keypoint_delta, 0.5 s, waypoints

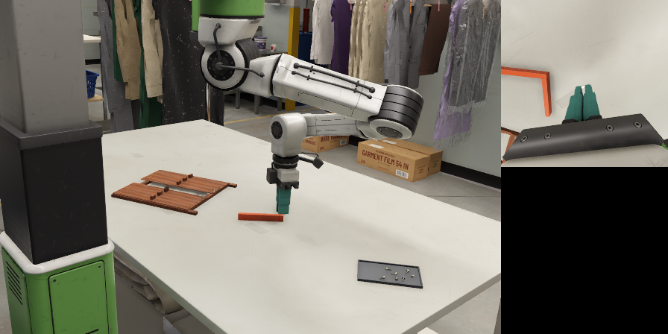R 102 565 1345, -1 100 0, 26 0 -97, 6. Base. Camera 644, 1 32 95, 100 -3 0

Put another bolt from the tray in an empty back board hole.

R408499580509499507526500531 B500500500
